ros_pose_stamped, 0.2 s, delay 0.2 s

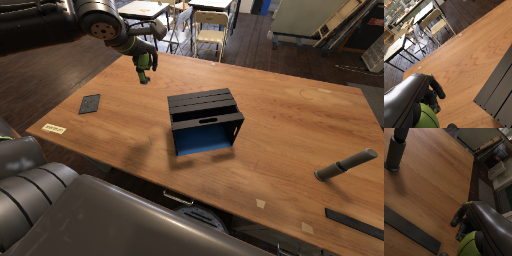R 277 -627 113, 0 0 -100, 100 -5 0, 29, tips 16 16 107, 16 77 107, 6 44 74, -10 40 66, -21 39 59. L 431 291 318, 0 0 -100, -99 -17 0, 29, tips 16 -17 107, 16 -77 107, 6 -44 74, -10 -41 66, -21 -39 60. Base. Camera 89 24 596, 56 21 -80, 35 -94 0
right_pose: {position: {x: 0.2774, y: -0.6266, z: 0.1130}, orientation: {x: 0.724, y: 0.689, z: 0.002, w: 0.001}}
right_gripper: {position: 0.0292}
right_thumb: {thumb_x: 0.0158, thumb_y: 0.0163, thumb_z: 0.1068}
right_index: {index_x: 0.0161, index_y: 0.0774, index_z: 0.1075}
right_middle: {middle_x: 0.0062, middle_y: 0.0435, middle_z: 0.0740}
right_ring: {ring_x: -0.0098, ring_y: 0.0404, ring_z: 0.0659}
right_little: {little_x: -0.0214, little_y: 0.0393, little_z: 0.0593}
left_pose: {position: {x: 0.4311, y: 0.2914, z: 0.3180}, orientation: {x: 0.764, y: -0.645, z: -0.002, w: 0.001}}
left_gripper: {position: 0.0286}
left_thumb: {thumb_x: 0.0163, thumb_y: -0.0169, thumb_z: 0.1066}
left_index: {index_x: 0.0160, index_y: -0.0774, index_z: 0.1075}
left_middle: {middle_x: 0.0063, middle_y: -0.0438, middle_z: 0.0738}
left_ring: {ring_x: -0.0099, ring_y: -0.0405, ring_z: 0.0656}
left_little: {little_x: -0.0214, little_y: -0.0391, little_z: 0.0597}
base: {forward: 0.0000, left: 0.0000, turn_left: 0.000}

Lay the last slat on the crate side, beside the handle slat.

right_pose: {position: {x: 0.2885, y: -0.5904, z: 0.0761}, orientation: {x: 0.724, y: 0.689, z: -0.002, w: -0.001}}
right_gripper: {position: 0.0293}
right_thumb: {thumb_x: 0.0155, thumb_y: 0.0157, thumb_z: 0.1067}
right_index: {index_x: 0.0166, index_y: 0.0777, index_z: 0.1075}
right_middle: {middle_x: 0.0062, middle_y: 0.0435, middle_z: 0.0742}
right_ring: {ring_x: -0.0104, ring_y: 0.0402, ring_z: 0.0663}
right_little: {little_x: -0.0213, little_y: 0.0393, little_z: 0.0593}
left_pose: {position: {x: 0.4311, y: 0.2913, z: 0.3180}, orientation: {x: 0.764, y: -0.645, z: -0.003, w: 0.002}}
left_thumb: {thumb_x: 0.0162, thumb_y: -0.0168, thumb_z: 0.1065}
left_index: {index_x: 0.0157, index_y: -0.0775, index_z: 0.1075}
left_middle: {middle_x: 0.0063, middle_y: -0.0438, middle_z: 0.0739}
left_little: {little_x: -0.0214, little_y: -0.0391, little_z: 0.0589}
base: {forward: -0.0002, left: -0.0001, turn_left: 0.000}
